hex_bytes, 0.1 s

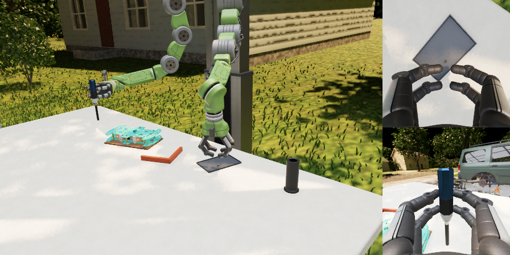R -487 329 1511, -24 -2 -97, -97 0 24, 21, tips 19 -18 145, 18 19 145, -18 18 144, -18 -18 144. L 72 493 1083, 5 99 15, 94 0 -35, 13, tips 18 15 131, 18 -14 130, -18 -14 131, -18 15 131. Base. Camera 550, -2 33 94, 100 5 0

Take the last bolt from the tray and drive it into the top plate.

800800800800800800F4280080080080080080080080080080080080080C7FB8167FB80180EE64800800800800800800800800800800800800800800800
